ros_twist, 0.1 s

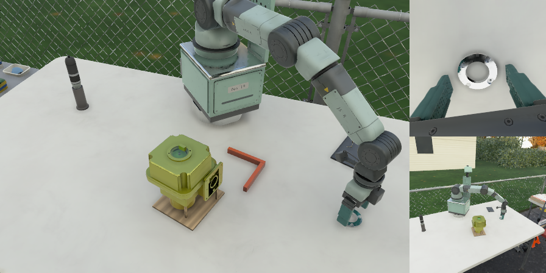R -102 609 31, 0 0 -100, -97 -24 0, 82. Camera 514 995 810, -32 -69 -65, -91 42 0

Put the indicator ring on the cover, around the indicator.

twist: {linear: {x: 0.002, y: 0.000, z: -0.047}, angular: {x: 0.00, y: 0.00, z: 0.00}}
gripper: {position: 0.076}
